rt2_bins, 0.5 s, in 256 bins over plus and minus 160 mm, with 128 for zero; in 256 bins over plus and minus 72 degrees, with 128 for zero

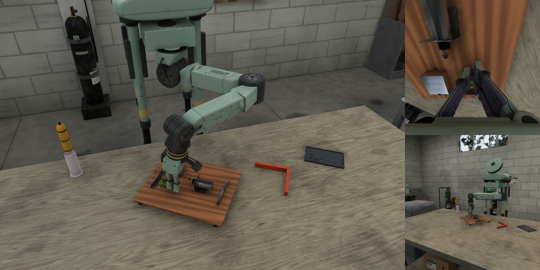R 663 -104 51, -11 -10 -99, 77 -64 -2, 6. Base. Camera 1392 -207 779, -78 22 -58, 28 96 -1

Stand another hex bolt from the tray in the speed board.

0 128 128 124 128 128 128 255 128 128 128
